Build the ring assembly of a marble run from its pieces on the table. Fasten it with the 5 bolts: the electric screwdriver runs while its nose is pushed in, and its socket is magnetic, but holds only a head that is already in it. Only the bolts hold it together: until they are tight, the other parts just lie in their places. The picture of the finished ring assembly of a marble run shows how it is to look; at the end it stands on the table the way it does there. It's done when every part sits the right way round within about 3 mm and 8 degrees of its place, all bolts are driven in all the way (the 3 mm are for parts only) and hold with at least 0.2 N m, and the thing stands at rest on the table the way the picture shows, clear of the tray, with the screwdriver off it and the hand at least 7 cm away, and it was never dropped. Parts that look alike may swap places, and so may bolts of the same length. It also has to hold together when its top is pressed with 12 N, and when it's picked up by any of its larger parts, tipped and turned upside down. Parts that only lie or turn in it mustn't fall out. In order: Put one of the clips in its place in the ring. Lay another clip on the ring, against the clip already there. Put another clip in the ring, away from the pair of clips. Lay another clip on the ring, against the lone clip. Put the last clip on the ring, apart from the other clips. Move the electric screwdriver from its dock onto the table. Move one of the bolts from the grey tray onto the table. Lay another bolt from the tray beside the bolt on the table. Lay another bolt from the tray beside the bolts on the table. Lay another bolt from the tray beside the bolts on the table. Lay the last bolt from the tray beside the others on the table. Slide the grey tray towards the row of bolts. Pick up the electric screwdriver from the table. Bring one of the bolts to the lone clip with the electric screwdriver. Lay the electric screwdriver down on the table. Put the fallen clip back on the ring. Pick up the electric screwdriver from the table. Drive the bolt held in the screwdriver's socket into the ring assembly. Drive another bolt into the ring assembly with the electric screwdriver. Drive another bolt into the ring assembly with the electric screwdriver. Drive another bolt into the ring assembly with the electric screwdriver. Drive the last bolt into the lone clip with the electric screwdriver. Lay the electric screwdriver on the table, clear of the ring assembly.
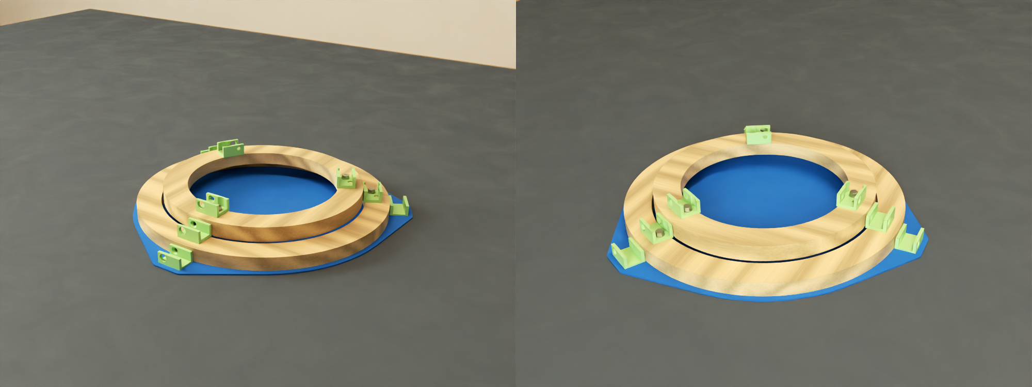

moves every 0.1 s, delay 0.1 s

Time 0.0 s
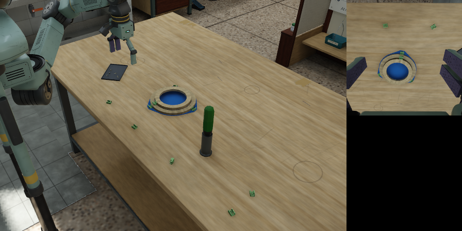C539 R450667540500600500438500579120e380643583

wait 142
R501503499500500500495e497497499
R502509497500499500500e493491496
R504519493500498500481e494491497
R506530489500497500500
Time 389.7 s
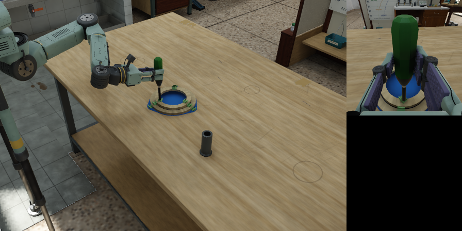C539 R480693556586520548549499413033e402668612

R500503500
R499505500
R500506500
hold
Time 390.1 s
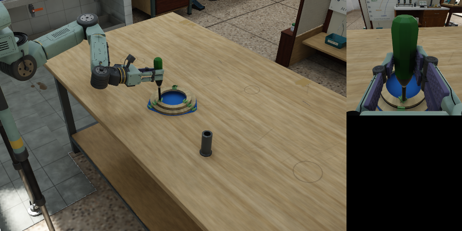C539 R480694556586520548549499413033e402669612

hold
hold
R500504501
hold
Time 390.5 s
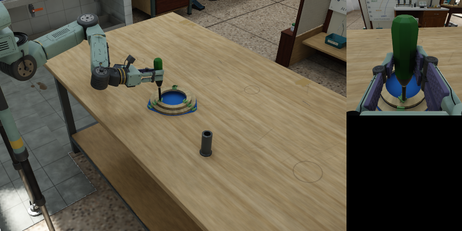C539 R480694556586520548549498413033e402669612

R500505501
hold
R500504500
hold
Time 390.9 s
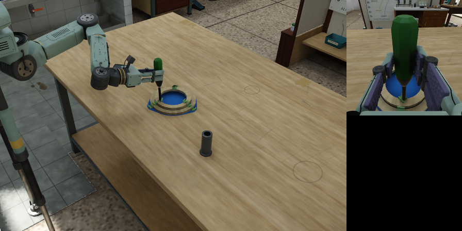C539 R480694556586519548549498413033e402668612

hold
R500505501
hold
R500504501
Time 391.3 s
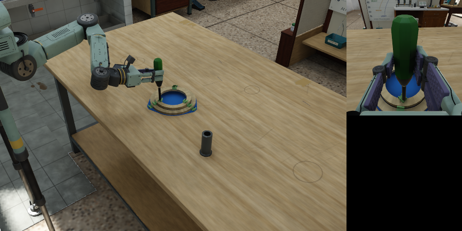C539 R480695556586519548549498413033e402668612

hold
hold
R500505501
hold
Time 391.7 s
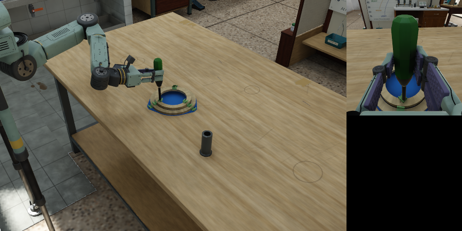C539 R480694556586519548549498413033e402668612

hold
hold
hold
hold
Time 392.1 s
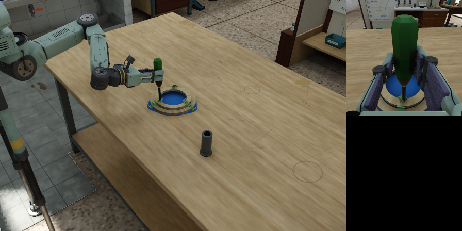C539 R480695556586519547549498413033e402668612

hold
hold
hold
hold
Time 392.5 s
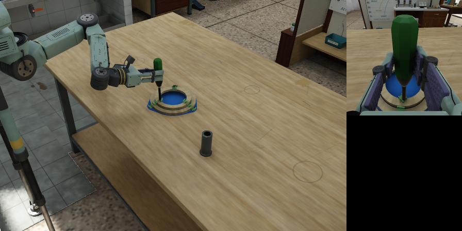C539 R480695556586519547549498413033e402668612

hold
hold
hold
hold
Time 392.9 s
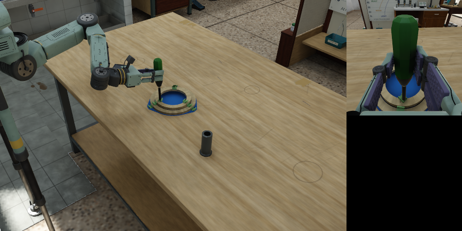C539 R480695556586519547549498413033e402668612

hold
hold
hold
hold
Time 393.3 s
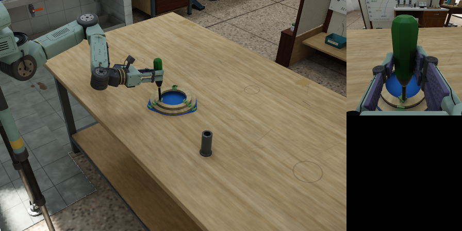C539 R480695556586519547549498413033e402668612

hold
hold
hold
hold
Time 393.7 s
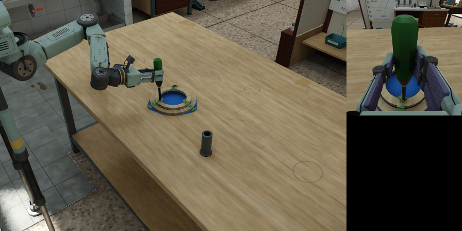C539 R480695556586519547549498413033e402668612

hold
hold
Re500497499
R500504500
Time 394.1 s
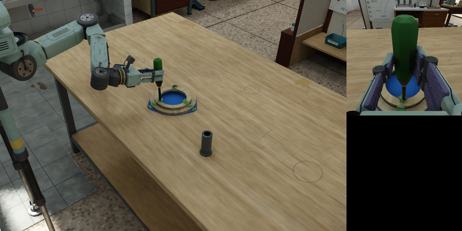C539 R480695556586519547549498413033e402668612

R500503500
R500502501
R501502501
R501499500
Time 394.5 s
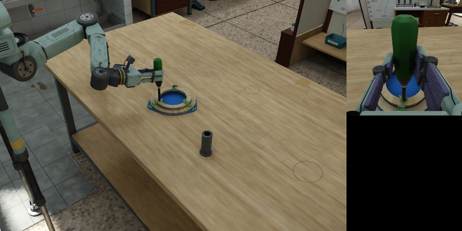C539 R480695556586520548549499413033e402667612

R500500500
hold
hold
R500500500
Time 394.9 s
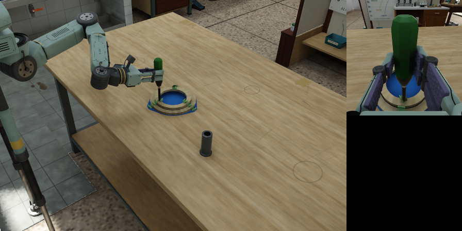C539 R480694556586520548549499413033e402667612

hold
hold
hold
hold
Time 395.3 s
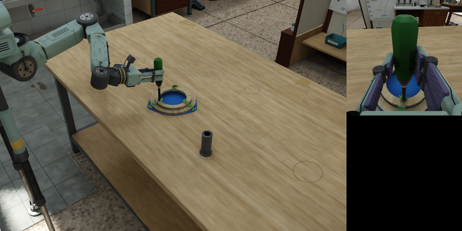C539 R480694556586520548549499413033e402667612

hold
hold
Re500505501
hold
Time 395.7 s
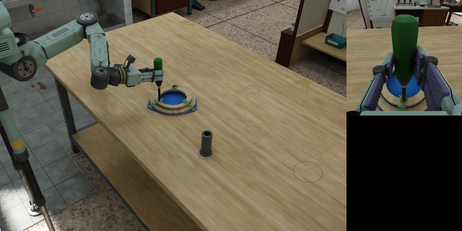C539 R480694556586520548549499413033e402667612

hold
hold
hold
hold
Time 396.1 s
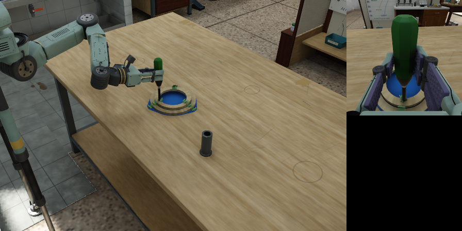C539 R480694556586520548549499413033e402668612

hold
hold
R499500500
R499500499
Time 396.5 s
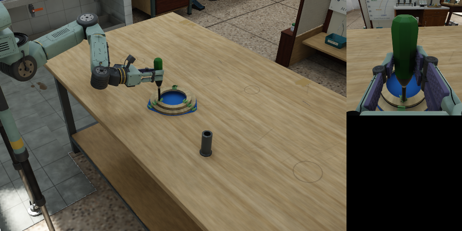C539 R480694556586520548549499413033e402668612

hold
R501499499
hold
R501500500
